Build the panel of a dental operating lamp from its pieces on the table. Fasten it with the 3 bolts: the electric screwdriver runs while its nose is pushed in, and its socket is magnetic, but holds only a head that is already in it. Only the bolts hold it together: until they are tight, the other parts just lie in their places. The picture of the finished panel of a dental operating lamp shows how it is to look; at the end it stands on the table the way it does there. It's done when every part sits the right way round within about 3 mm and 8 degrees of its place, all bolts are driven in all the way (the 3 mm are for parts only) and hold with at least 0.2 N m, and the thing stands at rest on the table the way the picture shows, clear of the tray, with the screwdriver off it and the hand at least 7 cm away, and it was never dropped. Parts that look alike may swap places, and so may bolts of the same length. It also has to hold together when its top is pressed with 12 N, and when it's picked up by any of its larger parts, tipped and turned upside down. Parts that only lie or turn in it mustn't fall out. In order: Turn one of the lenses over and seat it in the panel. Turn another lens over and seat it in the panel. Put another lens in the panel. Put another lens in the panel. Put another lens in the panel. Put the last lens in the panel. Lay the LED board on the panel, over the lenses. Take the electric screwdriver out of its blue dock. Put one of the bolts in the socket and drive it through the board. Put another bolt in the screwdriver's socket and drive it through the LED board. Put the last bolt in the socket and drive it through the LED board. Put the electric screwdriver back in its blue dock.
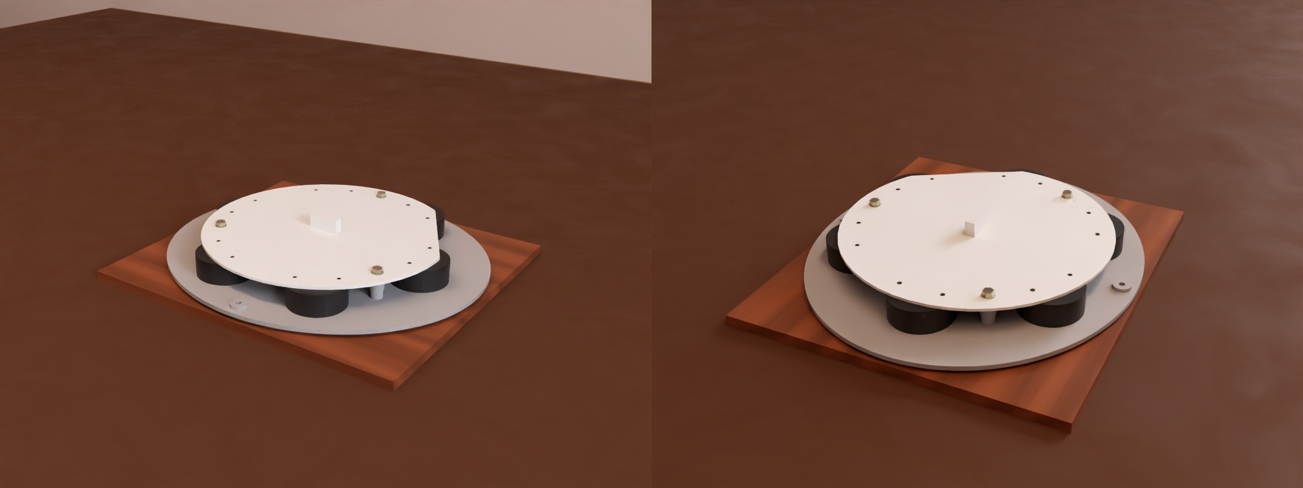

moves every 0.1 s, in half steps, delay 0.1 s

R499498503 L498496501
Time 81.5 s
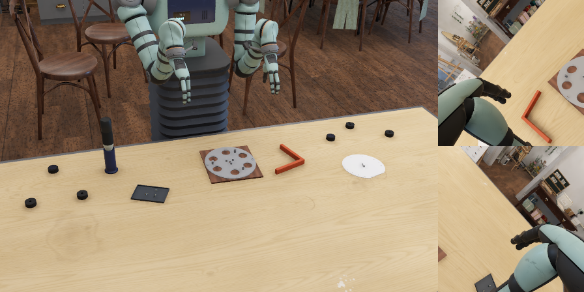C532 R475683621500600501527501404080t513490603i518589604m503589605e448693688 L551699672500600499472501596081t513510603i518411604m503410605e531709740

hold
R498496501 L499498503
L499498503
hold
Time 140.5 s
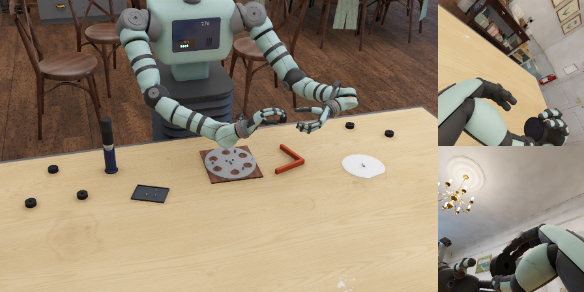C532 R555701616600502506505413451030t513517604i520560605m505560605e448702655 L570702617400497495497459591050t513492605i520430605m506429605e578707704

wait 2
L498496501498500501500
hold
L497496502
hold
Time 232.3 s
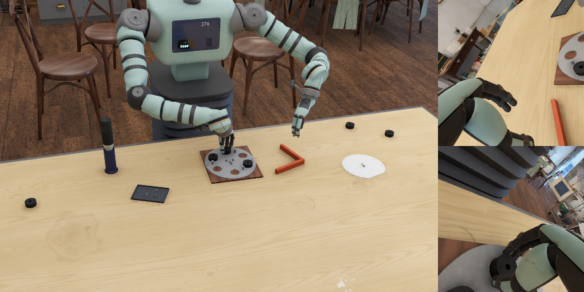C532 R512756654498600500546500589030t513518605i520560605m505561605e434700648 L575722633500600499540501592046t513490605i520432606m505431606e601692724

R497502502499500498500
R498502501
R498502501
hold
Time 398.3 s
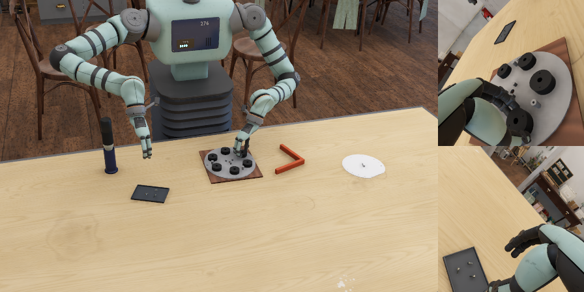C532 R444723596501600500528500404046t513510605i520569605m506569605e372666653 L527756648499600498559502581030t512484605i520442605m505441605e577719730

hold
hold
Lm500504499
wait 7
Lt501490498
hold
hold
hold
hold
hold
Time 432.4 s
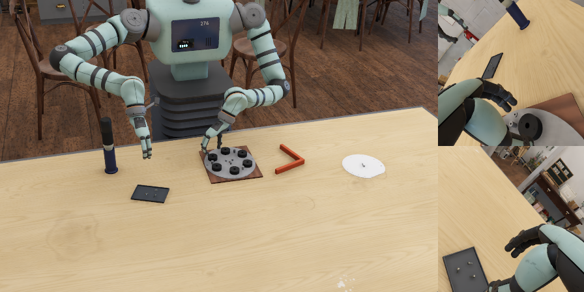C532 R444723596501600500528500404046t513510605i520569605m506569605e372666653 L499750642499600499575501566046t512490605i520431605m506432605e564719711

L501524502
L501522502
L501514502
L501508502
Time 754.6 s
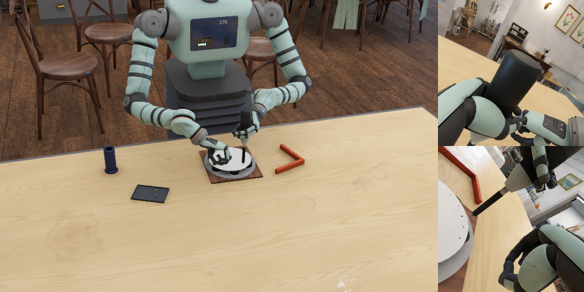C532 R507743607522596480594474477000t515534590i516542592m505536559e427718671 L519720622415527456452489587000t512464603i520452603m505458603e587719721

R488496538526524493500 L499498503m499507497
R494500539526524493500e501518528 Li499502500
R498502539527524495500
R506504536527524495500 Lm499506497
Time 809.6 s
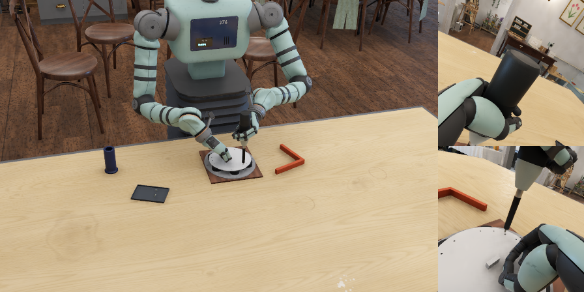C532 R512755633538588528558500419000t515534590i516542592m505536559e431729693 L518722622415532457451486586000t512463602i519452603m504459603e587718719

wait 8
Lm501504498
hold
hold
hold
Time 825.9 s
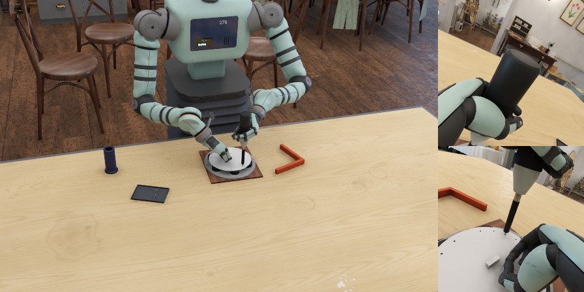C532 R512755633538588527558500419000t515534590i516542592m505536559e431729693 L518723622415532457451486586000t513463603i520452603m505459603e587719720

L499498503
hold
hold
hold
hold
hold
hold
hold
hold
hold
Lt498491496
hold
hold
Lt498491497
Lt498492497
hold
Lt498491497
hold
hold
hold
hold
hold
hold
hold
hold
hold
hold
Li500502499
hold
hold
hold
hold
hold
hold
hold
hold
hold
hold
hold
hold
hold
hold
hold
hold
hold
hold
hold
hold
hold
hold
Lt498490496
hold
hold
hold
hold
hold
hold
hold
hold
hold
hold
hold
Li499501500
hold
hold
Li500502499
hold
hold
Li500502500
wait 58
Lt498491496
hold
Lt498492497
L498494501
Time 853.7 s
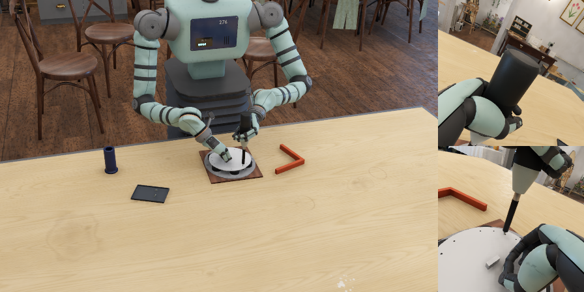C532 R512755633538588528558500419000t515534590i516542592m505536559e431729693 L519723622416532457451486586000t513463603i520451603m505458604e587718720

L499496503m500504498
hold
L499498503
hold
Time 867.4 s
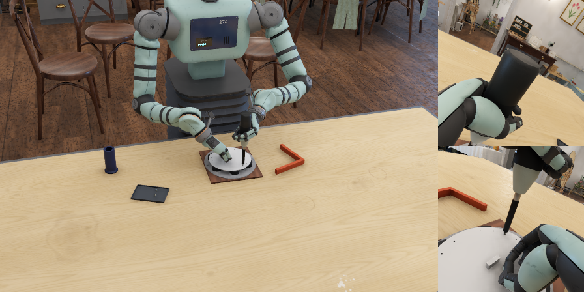C532 R512755633538588528558500419000t515534590i516542592m505536559e431729693 L519723622415532457451486586000t513463603i520451603m505458603e587718720

L501494502
L500496500
L498498501
L499498503
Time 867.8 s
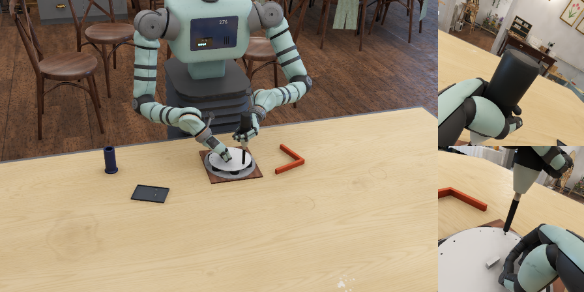C532 R512755633538588527558500419000t515534590i516542592m505536559e431729693 L519723622415532457451486586000t513463603i520451603m505458603e587718719

L499498503
hold
hold
hold
hold
hold
hold
hold
hold
hold
hold
hold
hold
hold
hold
hold
hold
hold
hold
hold
hold
hold
hold
hold
Li499503499
hold
hold
hold
hold
hold
hold
hold
hold
hold
hold
hold
hold
hold
hold
hold
hold
hold
Lt498491497
hold
hold
hold
hold
hold
hold
hold
hold
hold
hold
hold
hold
hold
Li500502500
hold
hold
hold
hold
hold
hold
hold
hold
Lt499491496
hold
hold
hold
Lt498492497
hold
hold
hold
hold
hold
hold
hold
hold
hold
hold
hold
Li499503499
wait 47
Li500502499
L499496503
L499494503
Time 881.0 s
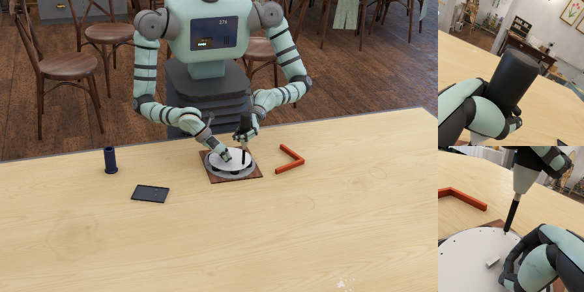C532 R512755633538588528558500419000t515534590i516542592m505536559e431729693 L519723622416532457451486586000t512463602i519452603m505458603e587718719

hold
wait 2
L498496501
Lm500505498
L498498501
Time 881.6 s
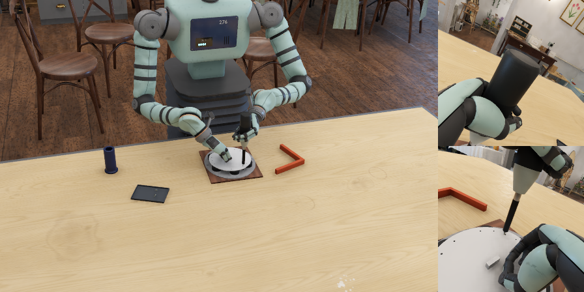C532 R512755633538588527558500419000t515534590i516542592m505536559e431729693 L519723622415532457451486586000t512463602i519452603m505458603e587718719

hold
L501498502m499505497
hold
hold
Lm500504498
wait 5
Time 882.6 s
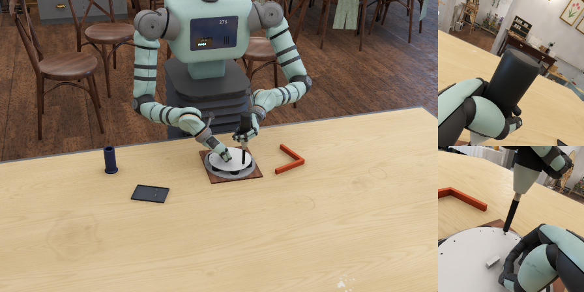C532 R512755633538588527558500419000t515534590i516542592m505536559e431729693 L519723622416532457451486586000t513463602i520451603m505459603e587718719

hold
hold
Li500501500
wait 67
Li500502499
hold
hold
hold
Li500501500
hold
hold
hold
hold
hold
hold
hold
hold
hold
hold
hold
hold
hold
hold
hold
hold
hold
hold
hold
hold
Lt499492497
hold
hold
hold
hold
hold
hold
hold
hold
hold
hold
hold
hold
hold
hold
hold
hold
hold
hold
hold
hold
hold
hold
hold
L499496503
L499494503
L498494501
hold
L500494500
L500496500
Li499502500
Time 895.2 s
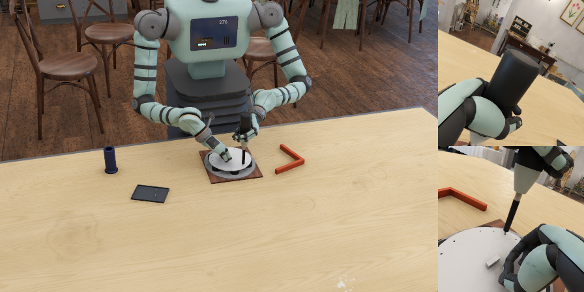C532 R512755633538588527558500419000t515534590i516542592m505536559e431729693 L519723621415532457451486586000t513463602i520451603m505459603e587718719

L498498504
hold
hold
L499496503
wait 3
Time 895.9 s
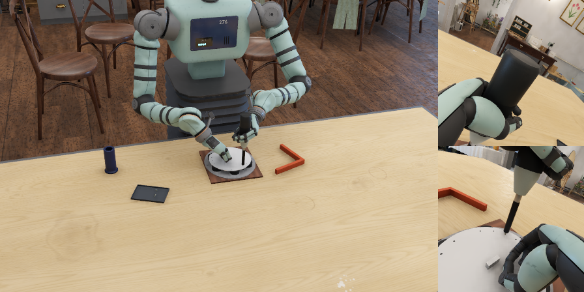C532 R512755633538588528558500419000t515534590i516542592m505536559e431729693 L518724622415532457451486586000t512463602i520452603m505459603e587719719

hold
hold
hold
Lt498492497
hold
hold
hold
hold
hold
hold
hold
hold
hold
hold
Lt499492497
hold
hold
hold
Li500503499
hold
hold
hold
hold
Li500502500
hold
hold
hold
hold
hold
hold
hold
hold
Li499503499
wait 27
Lm500503499
hold
hold
Lm500504498
hold
hold
hold
hold
hold
hold
hold
hold
hold
hold
hold
hold
Lt500492497
hold
Lm499505497
Lt499492497
Lm500504498
Lm500503499
hold
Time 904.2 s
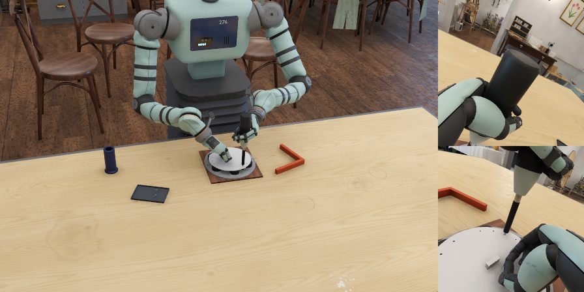C532 R512755633538588528558500419000t515534590i516542592m505536559e431729693 L518724622415532457451486586000t512463602i519452603m504459603e587719719

Lm500504498
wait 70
Li500502499
hold
hold
hold
hold
hold
Lm500505498
L499498503
L499502503
L501506502m499505497
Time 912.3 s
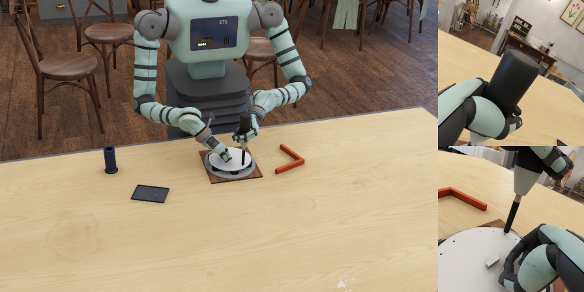C532 R512755633538588528558500419000t515534590i516542592m505536559e431729693 L518724622415532457451486586000t513463602i520452603m505459603e587719719

L501508502m499506497
L499512503
L499512503m499505497
hold
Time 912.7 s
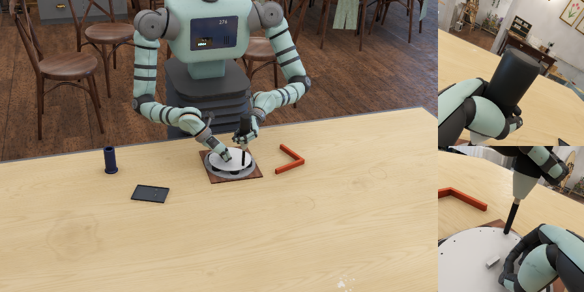C532 R512755633538588527558500419000t515534590i516542592m505536559e431729693 L518726622416532457451486586000t513463602i520452602m505459603e586719720

L500508500
L498510501t498492497m500503499
L499510503
L501510502
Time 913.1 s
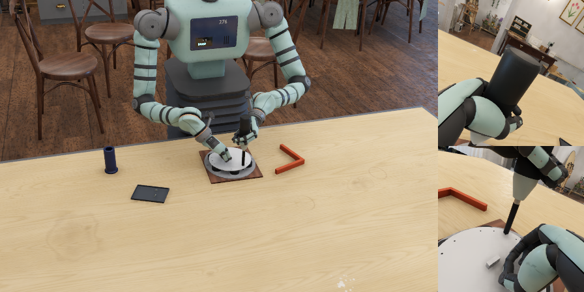C532 R512755633538588527558500419000t515534590i516542592m505536559e431729693 L518726622416533457451486586000t513463602i520452603m504460602e586719720

L501510502
Lt497492497m500504498
L499510503i500501500
L499510503
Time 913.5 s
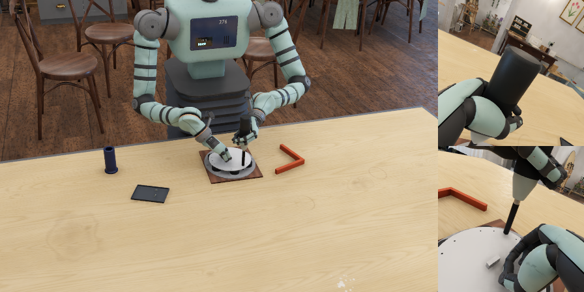C532 R512755633538588527558500419000t515534590i516542592m505536559e431729693 L518727622416533457451486586000t514463602i520452603m505459603e586719720

L501510502
L501510502
hold
hold
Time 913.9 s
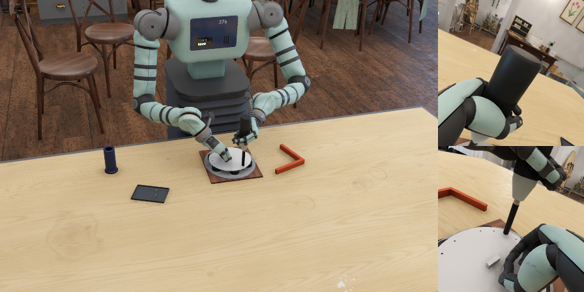C532 R512755633538588527558500419000t515534590i516542592m505536559e431729693 L518727622416533457451487586000t513463602i520451603m505459603e586719720

hold
hold
L499508503e423550543
L499510503
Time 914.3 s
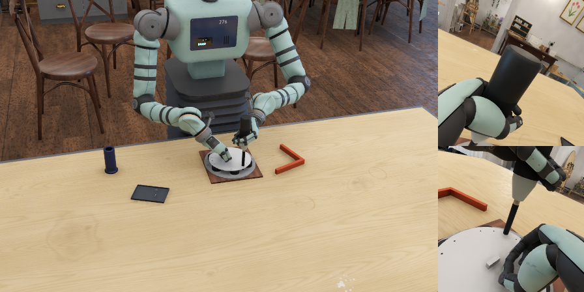C532 R512755633538588527558500419000t515534590i516542592m505536559e431729693 L518727622416533457451486586000t513463602i520451603m505459603e586719720

L499512503
hold
L503512501
hold
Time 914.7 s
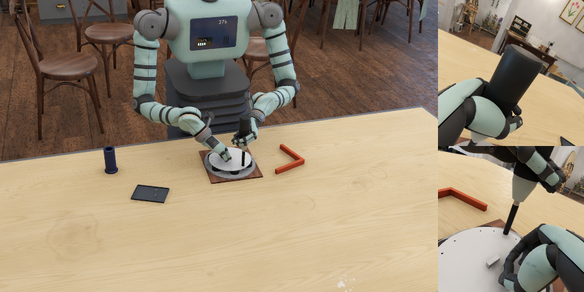C532 R512755633538588527558500419000t515534590i516542592m505536559e431729693 L518727622416533457451487586000t513463602i520451603m505459603e576725725

L501512502t497489495i499503499m500505497
L499512503t499478488i498509497m499511493
L499512503t501473484i498511495m499513491
Li498511495m498513491
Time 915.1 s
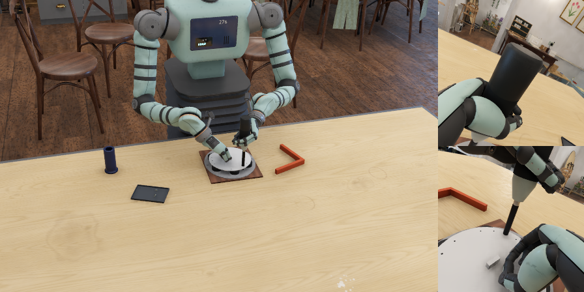C532 R512755633538588527558500419000t515534590i516542592m505536559e431729693 L518728622416533457451487586000t514461602i520452603m505460602e576725725

L501512502t500476486m499511493
Li498509496m499509495
L501514502
hold
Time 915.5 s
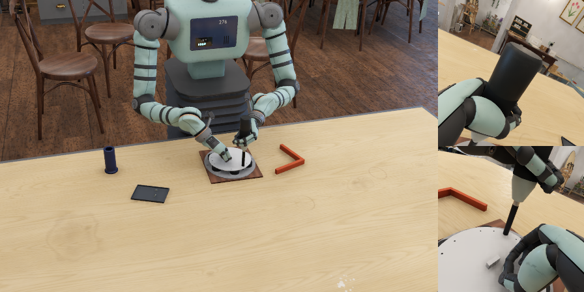C532 R512755633538588527558500419000t515534590i516542592m505536559e431729693 L518728622416533457451487586000t514460601i520454602m505462600e576725725

Lt504473482i498509497
hold
Lt504473482
hold
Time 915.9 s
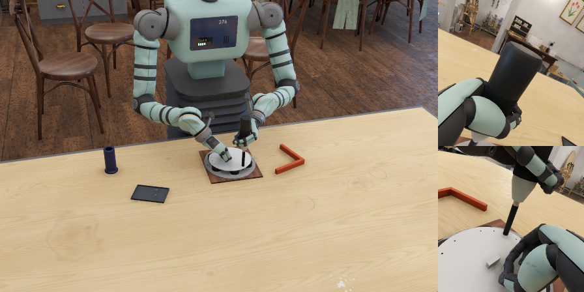C532 R512755633538588527558500419000t515534590i516542592m505536559e431729693 L518728621416533457451487586000t515459600i520453603m505462600e576725725

hold
hold
L500512504
hold
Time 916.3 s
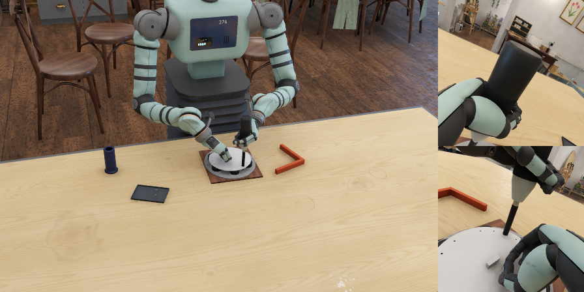C532 R512755633538588527558500419000t515534590i516542592m505536559e431729693 L518728621416533457451487586000t515458600i520452603m505463600e576725725

hold
hold
L501512502
Le446522524
hold
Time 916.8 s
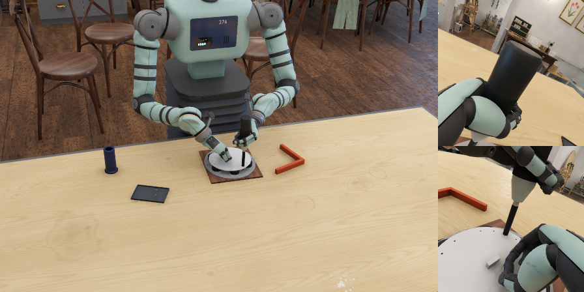C532 R512755633538588527558500419000t515534590i516542592m505536559e431729693 L518728621416533457451487586000t515458600i520452603m505463600e576725725

hold
hold
hold
hold
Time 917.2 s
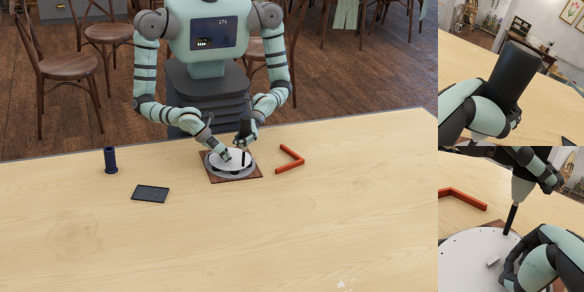C532 R512755633538588527558500419000t515534590i516542592m505536559e431729693 L518728622416533457451487586000t515458600i520452603m505463600e570728727

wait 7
Rt500503499i500498498 Lt502478486i498509496m499507496
R500500500t501506497i501495496m500500499 Lt501482490i498507498m499505498
R500502500t502510495i502491494m500500498 L501510502t501485492i498505498m500503499
R500504500t502511494m500500497 L501508502t500487494i499504499m499502500
R501504502 L499506503t499488495i499504499
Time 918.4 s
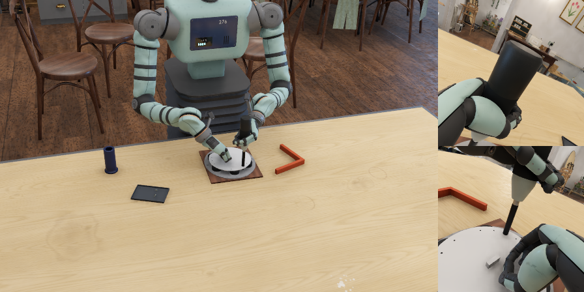C532 R512755633538588527558500419000t515534590i516543591m505536559e431729693 L518729622416533457451487586000t516459600i519452603m506462601e570728727

R499504503i502490493m500500497 L499504503t499489495i499504499
R498504501 L499504503t500489496i499503499
R499504503m500500498 L499502503t500490496e506500501
R499502503m500501498 L500498504m501503499
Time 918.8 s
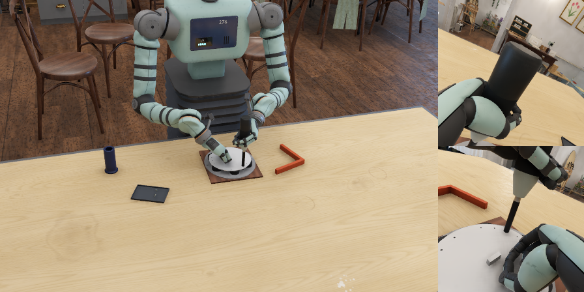C532 R512757633538588528558500419000t515534590i516543592m505537555e431729693 L518728621416533457451487586000t515460601i519451603m504461602e569728727

L500492504
L500488504i500503499e505498497
Rm500501499 L501484502t500490496
L501476502
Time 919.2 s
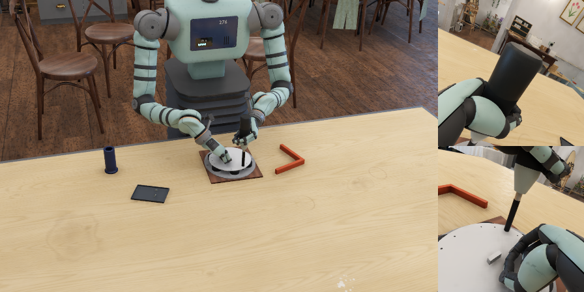C532 R512757633539588527558500419000t515535590i517542591m505537553e431729694 L518727622416533457451486586000t515460601i519451603m505460602e571728727

R501498502 L499466503i499502500e512492488
R501492502 L499464503
R499482503 L501468502m499504498
R499476503 L502476503t500491496i500504499
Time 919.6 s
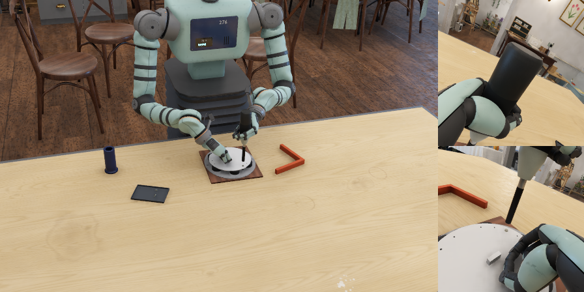C532 R512757633538588528558500419000t515535590i517542591m505538553e431729693 L518721622415532457451486586000t515460601i519450604m505460602e572727725

R499476503 L499484503
R499482503
R499490503 L499496503
hold
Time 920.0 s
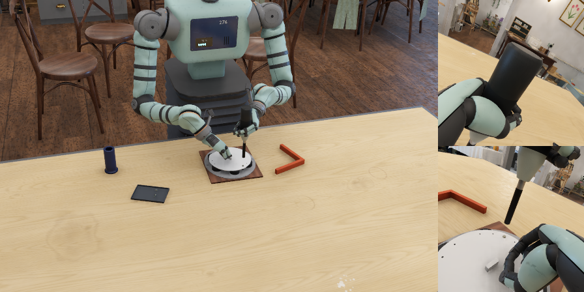C532 R512753634538588527558500419000t515535590i517542591m505538553e431729693 L518718622415532457451486586000t515460601i519450604m505461602e572726724

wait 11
Li499503499
hold
hold
hold
Lm500504498
hold
hold
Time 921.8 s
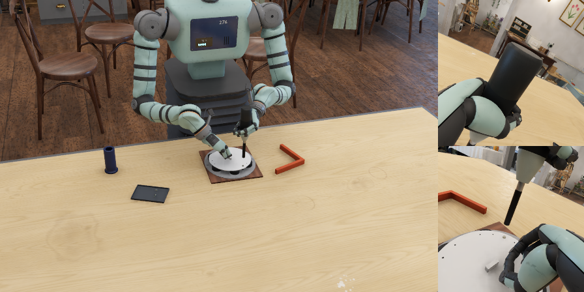C532 R512752634538588527558500419000t515535590i517542591m505538553e431729693 L518718622415532457451486586000t515460601i519450604m505461602e572727724

Lm499504498
Lt500491497
hold
hold
hold
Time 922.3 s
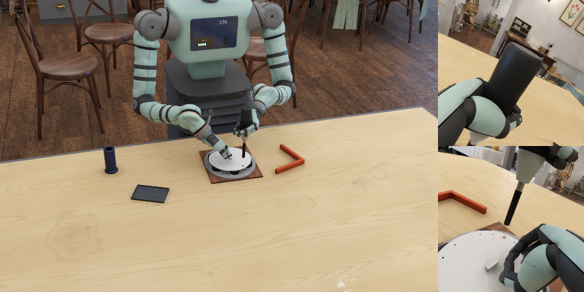C532 R512752634538588527558500419000t515535590i517542591m505538553e431729693 L518718622415532457451486586000t515460601i519450604m505461601e572727724

hold
hold
hold
Lt500490496
hold
hold
hold
hold
hold
hold
hold
hold
hold
hold
hold
hold
Li500502500
hold
hold
Li500504499
hold
hold
Li500503499
hold
hold
hold
hold
hold
hold
hold
hold
hold
hold
hold
hold
hold
hold
hold
hold
hold
hold
Lt501490495
hold
hold
Lt500491496
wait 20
Lt500491497
hold
hold
hold
hold
hold
hold
Lt501490496
hold
hold
hold
hold
hold
hold
hold
Li499502500
hold
hold
Li499504499
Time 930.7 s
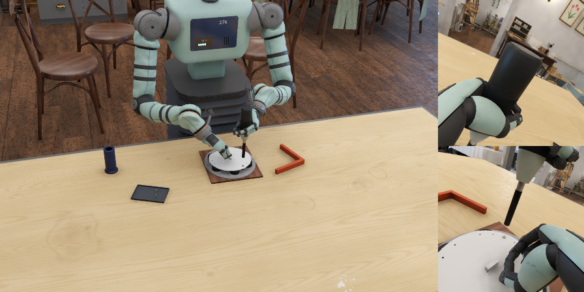C532 R512752634538588527558500419000t515535590i517542591m505538553e431729693 L518719622415532457451486586000t516460601i519449604m505461601e572727724

hold
Lt500490496i500504499
hold
hold
hold
hold
hold
hold
hold
hold
hold
hold
hold
Lt500490495
hold
hold
Lt500491496
hold
hold
hold
hold
hold
hold
hold
hold
hold
hold
hold
hold
hold
hold
hold
hold
hold
Lt499491497
hold
hold
Lt500490496
hold
hold
hold
hold
hold
hold
hold
hold
hold
hold
hold
hold
hold
hold
hold
hold
hold
hold
hold
hold
hold
hold
hold
hold
hold
hold
hold
hold
Lt501490495
hold
hold
Lt500491496
hold
hold
hold
hold
hold
hold
hold
Lt500491497
hold
hold
Lt500490496
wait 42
Lt501490495
hold
Lm499503499
Lt500491496
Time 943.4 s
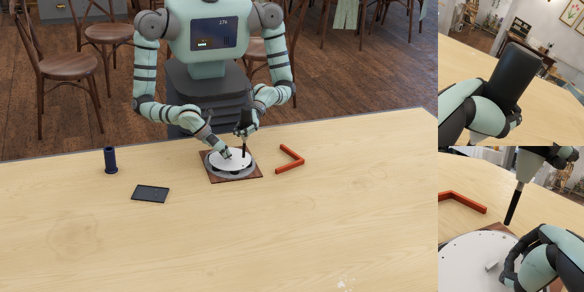C532 R512752634538588527558500419000t515535590i517542591m505538553e431729693 L518719622415532457451486586000t516459601i520449604m505461601e572727724

hold
hold
hold
R498492501 L499492503
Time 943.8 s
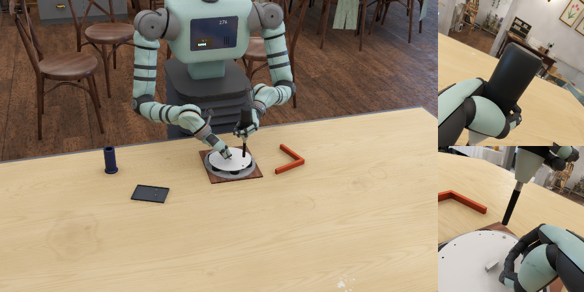C532 R512752634538588527558500419000t515535590i517542591m505538553e431729693 L518719622415532457451486586000t515459600i520449604m504461602e572727724

R498484501 L499484503
R501472502 L499470503
R501454502 L498452501
R499440503 L498440501m501503498
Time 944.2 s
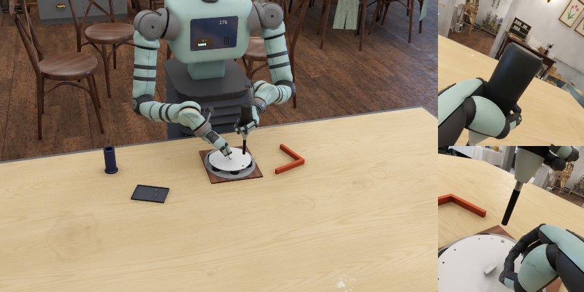C532 R512748633538588527558500419000t515535590i517542591m505538553e430729692 L518714622415532457451486586000t515459600i520449604m504461602e572726723

R500436504 L499434503i499504499e505486471
R500434504 L500432504
R499430503e507488470 L501430502
R497432502 L501432502
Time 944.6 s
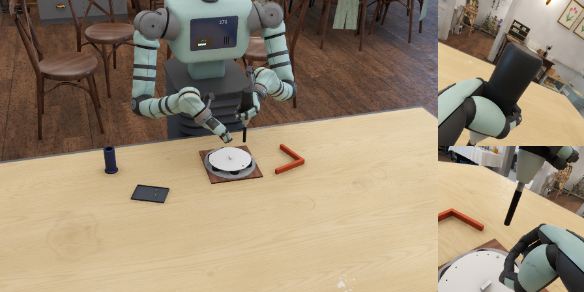C532 R512734634538588527558500419000t515535590i517542591m505538553e431727687 L518701622415532457451486586000t515459601i519450604m505461601e572724718

R501436502 L501434502t500491497m499503499
R503444501 L498444501
R501460502 L498458501
R499474503 L499472503
